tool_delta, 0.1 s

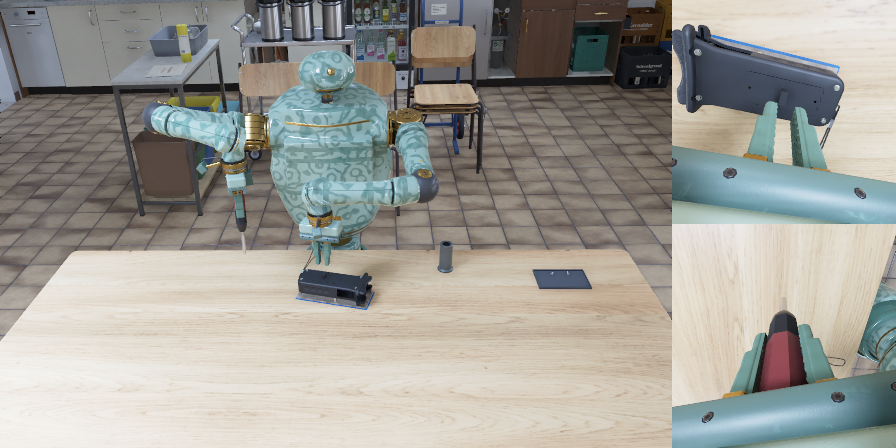R -298 808 1560, 0 100 0, -22 0 98, 30. L -75 956 1526, 0 100 -1, -95 1 30, 16. Base. Camera 1078, -2 48 87, 100 4 0

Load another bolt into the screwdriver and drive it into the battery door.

R500500499500500500470 L500500500500500500500 B500507500
